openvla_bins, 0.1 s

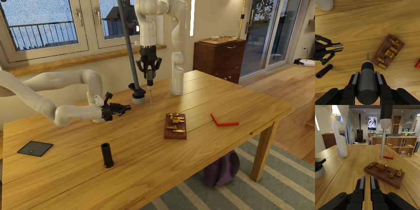R -168 15 1056, 83 -12 55, 55 38 -74, 10. L -40 -157 998, 3 89 46, 90 -22 37, 31. Camera 687, -3 -88 -48

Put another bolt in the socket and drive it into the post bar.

111 132 126 123 127 139 30 145 137 128 128 128 128 0
